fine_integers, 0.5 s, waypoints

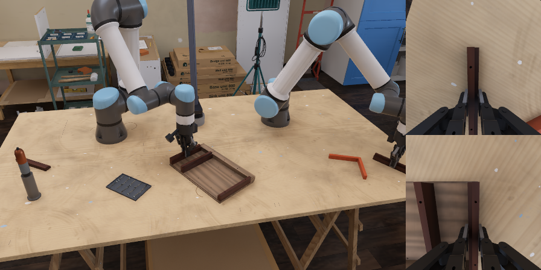R 307 -97 800, 1 0 -100, -87 -50 0, 15. L 533 763 792, 0 0 -100, 51 -86 0, 15. Camera 1469 -268 1615, -83 18 -53, 20 98 1
30655,-9656,79993,27177,-15747,116,1481,53301,76250,79164,-30269,-8279,60,1481

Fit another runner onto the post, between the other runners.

30646,-9689,80453,27249,-15788,72,3617,53339,75430,81879,-30238,-8410,73,0
